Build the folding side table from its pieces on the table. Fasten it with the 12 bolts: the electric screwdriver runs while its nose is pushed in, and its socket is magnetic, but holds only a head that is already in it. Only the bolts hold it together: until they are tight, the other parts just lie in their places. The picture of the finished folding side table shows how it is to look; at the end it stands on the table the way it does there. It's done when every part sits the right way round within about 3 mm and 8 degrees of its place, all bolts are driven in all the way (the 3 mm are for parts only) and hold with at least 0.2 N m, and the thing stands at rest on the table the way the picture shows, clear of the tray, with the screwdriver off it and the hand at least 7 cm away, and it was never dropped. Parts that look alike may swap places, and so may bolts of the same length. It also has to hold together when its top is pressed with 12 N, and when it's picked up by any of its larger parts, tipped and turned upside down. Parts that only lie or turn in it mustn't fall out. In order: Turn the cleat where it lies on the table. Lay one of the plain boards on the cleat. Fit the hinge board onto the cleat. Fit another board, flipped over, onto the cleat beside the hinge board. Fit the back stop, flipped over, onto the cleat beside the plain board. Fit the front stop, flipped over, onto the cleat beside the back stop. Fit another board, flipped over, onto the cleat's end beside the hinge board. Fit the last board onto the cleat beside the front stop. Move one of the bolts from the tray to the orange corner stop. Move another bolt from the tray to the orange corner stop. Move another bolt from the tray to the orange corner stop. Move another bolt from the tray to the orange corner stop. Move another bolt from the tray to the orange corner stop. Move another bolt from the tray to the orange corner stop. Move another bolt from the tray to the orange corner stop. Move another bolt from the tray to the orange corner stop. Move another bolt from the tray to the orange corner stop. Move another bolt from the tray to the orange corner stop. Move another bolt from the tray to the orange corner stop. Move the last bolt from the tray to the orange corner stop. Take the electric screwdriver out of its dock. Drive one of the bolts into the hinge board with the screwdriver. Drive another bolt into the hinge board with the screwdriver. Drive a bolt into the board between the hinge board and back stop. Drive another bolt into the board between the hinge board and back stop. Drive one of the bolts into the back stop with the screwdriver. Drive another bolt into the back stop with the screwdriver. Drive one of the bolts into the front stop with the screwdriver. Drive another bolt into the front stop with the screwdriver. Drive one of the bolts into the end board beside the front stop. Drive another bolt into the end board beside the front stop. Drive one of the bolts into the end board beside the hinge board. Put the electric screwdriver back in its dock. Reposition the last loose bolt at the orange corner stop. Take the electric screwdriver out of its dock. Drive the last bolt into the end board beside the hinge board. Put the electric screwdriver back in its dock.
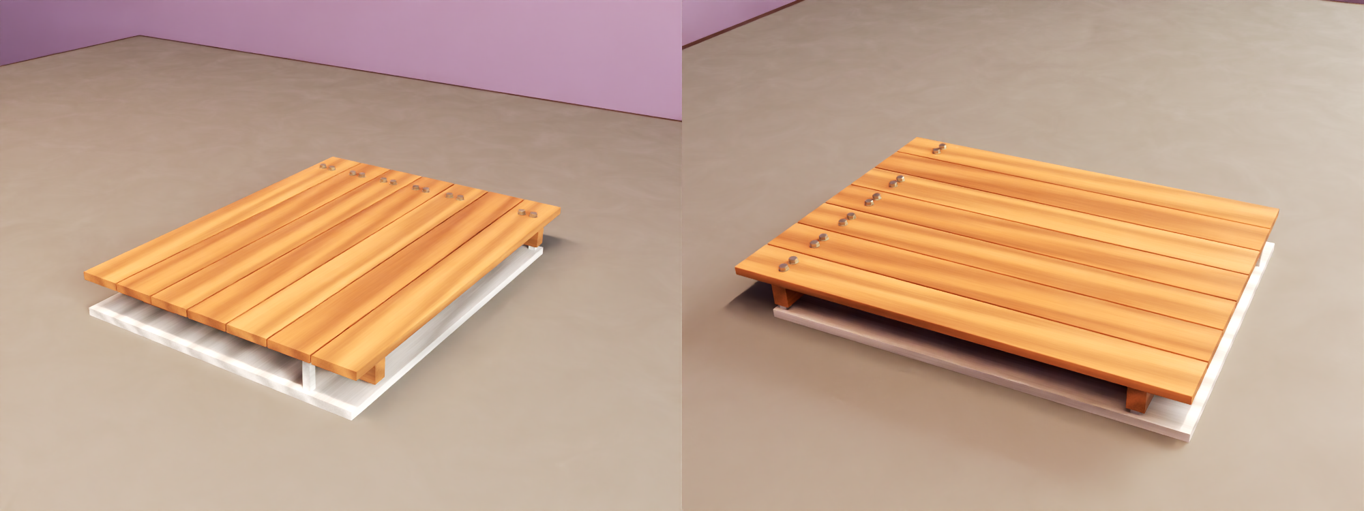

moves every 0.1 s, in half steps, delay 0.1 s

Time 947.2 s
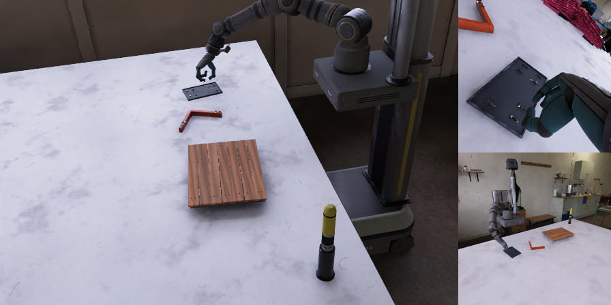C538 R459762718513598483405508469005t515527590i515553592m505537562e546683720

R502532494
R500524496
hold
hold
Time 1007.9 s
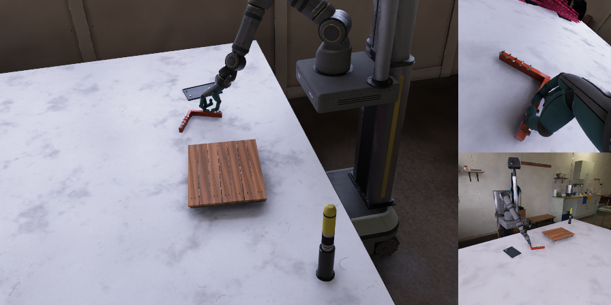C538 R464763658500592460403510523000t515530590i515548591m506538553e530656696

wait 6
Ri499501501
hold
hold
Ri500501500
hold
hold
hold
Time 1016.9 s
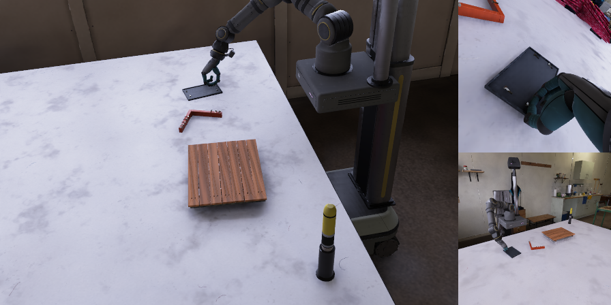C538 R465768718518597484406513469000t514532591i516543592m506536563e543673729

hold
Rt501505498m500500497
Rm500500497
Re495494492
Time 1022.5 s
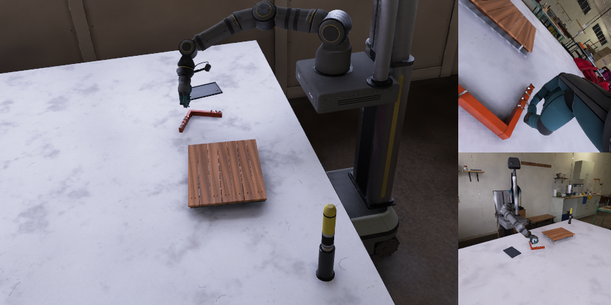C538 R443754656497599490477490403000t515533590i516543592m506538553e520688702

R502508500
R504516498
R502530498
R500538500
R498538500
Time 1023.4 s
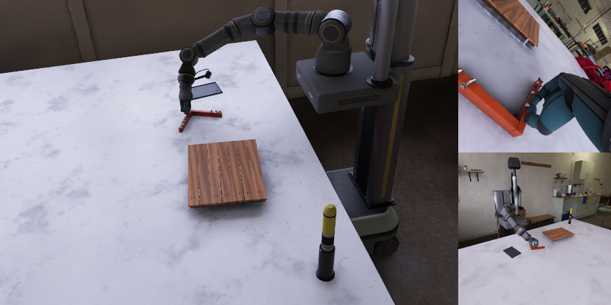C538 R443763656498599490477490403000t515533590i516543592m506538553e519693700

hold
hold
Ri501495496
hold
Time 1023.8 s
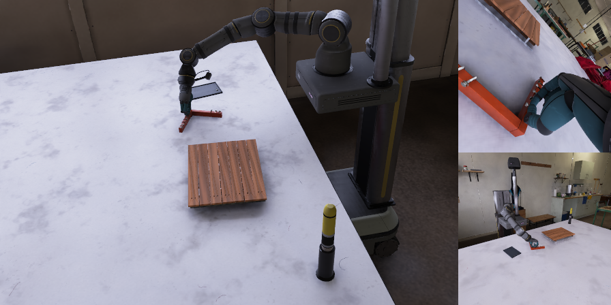C538 R442763656497599490477490403000t515533590i516543592m506538553e519693700

hold
hold
Ri501496497
hold
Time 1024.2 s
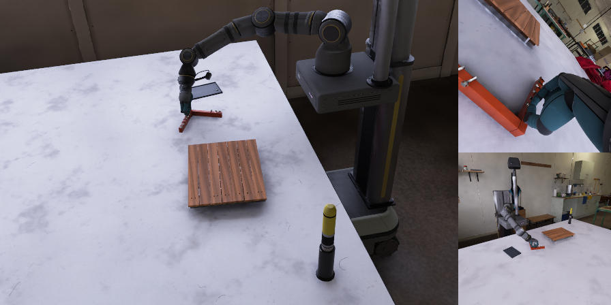C538 R442763656497599490477490403000t515532591i516543591m506538553e519693700

hold
R500500500
hold
R500502500
hold
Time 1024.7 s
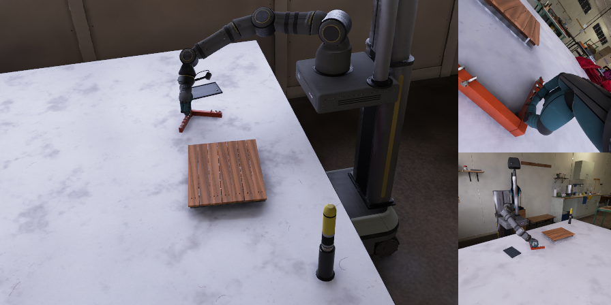C538 R442763656497599490477490403000t515532591i516543591m506538553e519693700

hold
R500502500
R498502500
R496502502
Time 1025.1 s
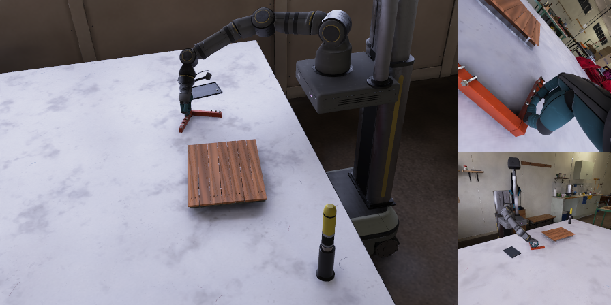C538 R442764655497599490477490403000t515532591i516543591m506538553e519693700

R494502502
R494502502
R494502502
R496500500i501497498
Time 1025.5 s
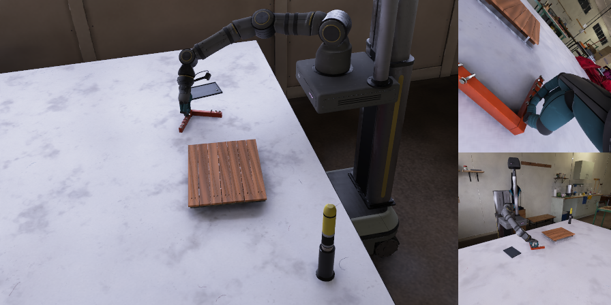C538 R442764656498599490477490403000t516532591i516543591m506538553e519694699

Rm500500501
Rt500502499i500498499
Rt500499500i499500500m500500499
Ri500501500m500500499
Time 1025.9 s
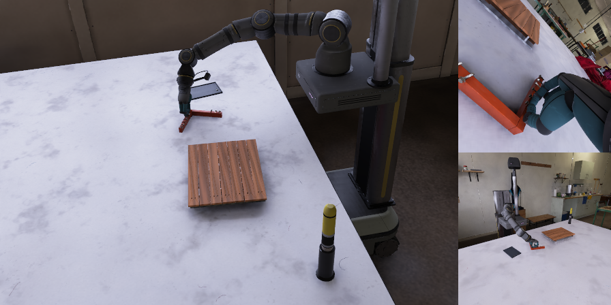C538 R441764656498599490477490403000t516532590i516543591m506538553e518695698

Rt500498500i500502500
Rt500497500i500503500
Rt499496500i499503500
Rt500496500
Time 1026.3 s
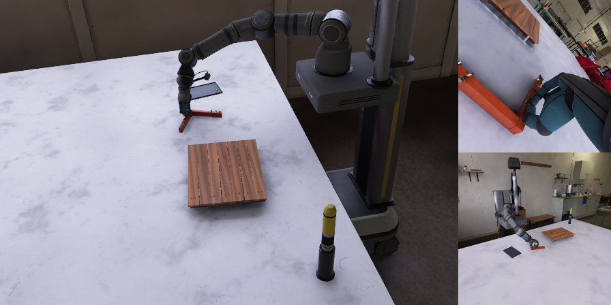C538 R441764656497599490477490403000t516530590i516546591m506538552e518695698

hold
Rt500497501
hold
hold
hold
hold
Rt500499501
Re497490486
Re497490486
Re497490486
hold
hold
hold
hold
Rt500500501
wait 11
R500502500
hold
hold
hold
hold
hold
hold
hold
Rt499499501
hold
hold
hold
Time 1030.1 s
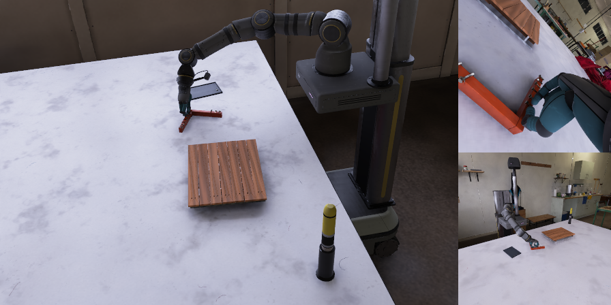C538 R441764656497599490477490403002t516528591i516547591m506538552e518695698

Rt500499501
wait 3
R500498500
R500494500498498500500t500497501i500503500m500500501
R502484500t499496500i499505500m500499504
R506470502t499496500m500498506
R512456505500502498500t499500500m500499506
R519448515500504494500t500502500m500500505
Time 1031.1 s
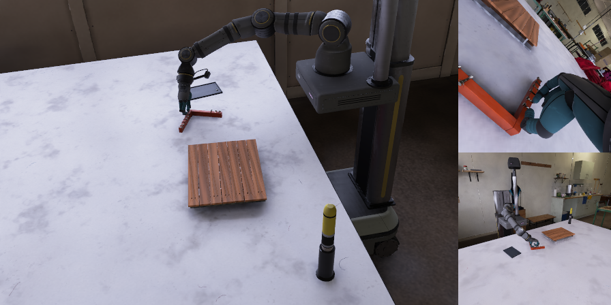C538 R442760656498599489477489403007t515524591i515552591m506536558e519692700

R527454538499510490500m500500504
R535468566501516484500m500500502
R540484591501526480500m499500502
R546494609502536476500
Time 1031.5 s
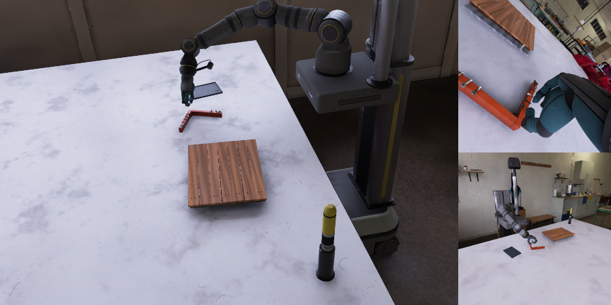C538 R447754664503599490470491405005t515526591i515552591m505536562e523684707

R548498619502546474500m500500501
R550498621504554474500
R550498619504560474500
R550498615504564478500
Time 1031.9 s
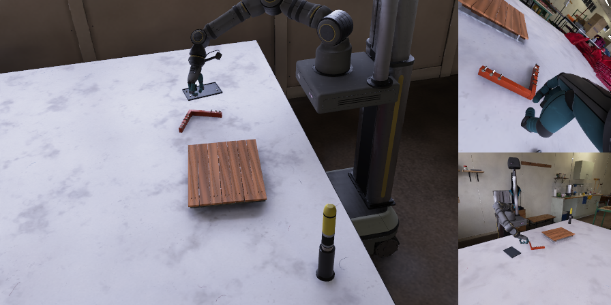C538 R454754679512599489449497414005t515527591i515552591m505536562e528679715

R546498611505566480500
R543498603505566484500
R543500597507566485500
R542504591507566489500
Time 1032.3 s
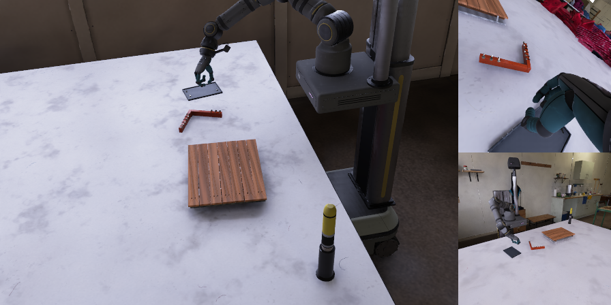C538 R461754696518597486422506437005t515527591i515552591m505536562e537670722

R538510582507562491500
R531516570506556496500
R521518551504542496500
R512518531502526498500
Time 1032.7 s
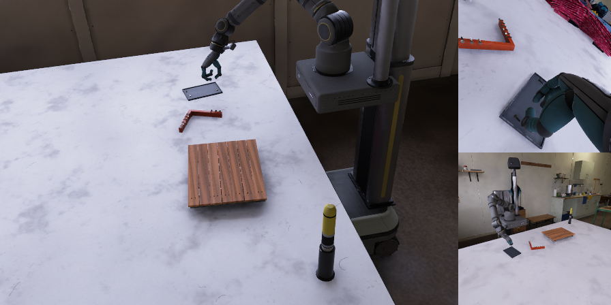C538 R467755708518597483407511466005t515527591i515552591m505536562e544662724

R507514516
R502508506502506500500
hold
hold
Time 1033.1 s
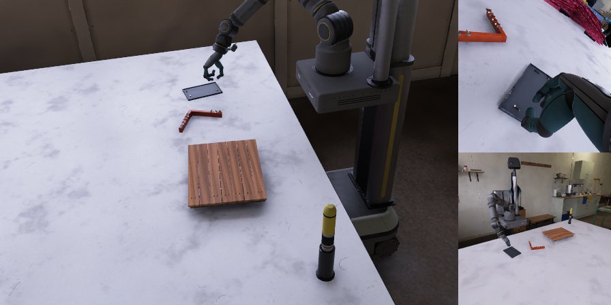C538 R468758711517597482404512474005t515527591i515552591m505536562e545661724

R500500500500500500500
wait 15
R500504498
R502512494
R505524490
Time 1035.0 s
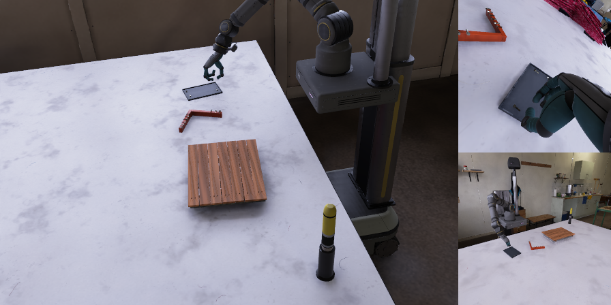C538 R468758711517597482404512474005t515527591i515552591m505536562e545661724

R507538485
R507542485
R503542490
R502534494
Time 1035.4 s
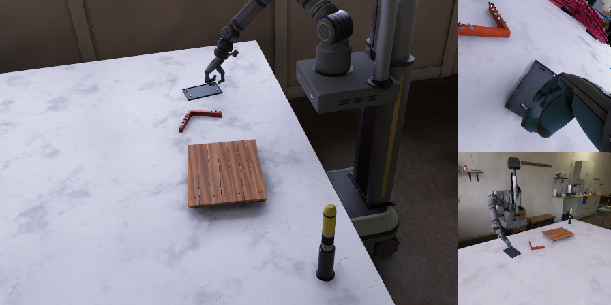C538 R469763709517597482404512474005t515527591i515552591m505536562e544663725

R500526496
hold
hold
hold
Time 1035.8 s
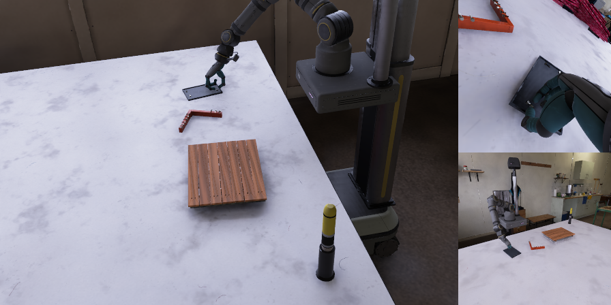C538 R469767708517597482404512474005t515527591i515552591m505536562e543666725

hold
hold
hold
Rt499501499
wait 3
R500502500t500499500
hold
R500504500
Rt500504501i500496501
hold
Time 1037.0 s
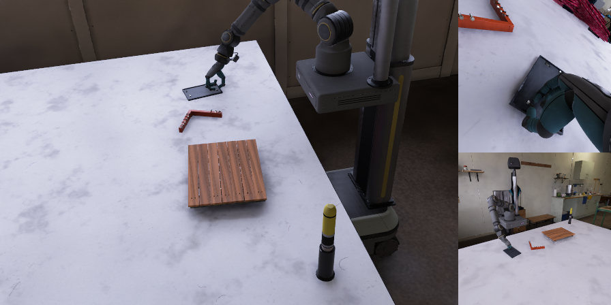C538 R469768708517597482404512474004t514527590i515552591m505536562e543666725

Ri500495500
Rt500503500i501494499
Ri501494499
R498502498t500502500
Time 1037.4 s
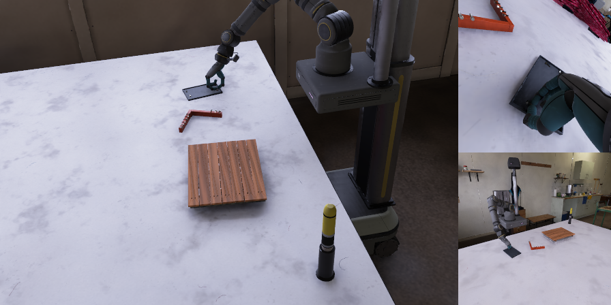C538 R469768709517597482404512474000t515532590i516544592m506536562e543667726

Rt500503501
Rt500500499
R500500500t501502498i501496497m500500498
Rt501503498m500500497
